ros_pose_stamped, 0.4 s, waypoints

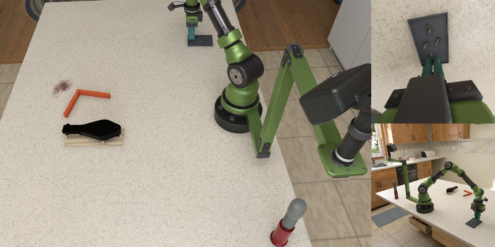R 127 -467 29, 0 0 -100, 5 100 0, 8. Camera 249 765 891, -5 -64 -77, -100 8 0
pose: {position: {x: 0.1267, y: -0.4666, z: 0.0291}, orientation: {x: 0.025, y: 1.000, z: 0.001, w: 0.001}}
gripper: {position: 0.0084}

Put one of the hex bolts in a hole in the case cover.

pose: {position: {x: 0.2162, y: -0.3608, z: 0.1066}, orientation: {x: -0.118, y: 0.982, z: 0.021, w: 0.145}}
gripper: {position: 0.0000}
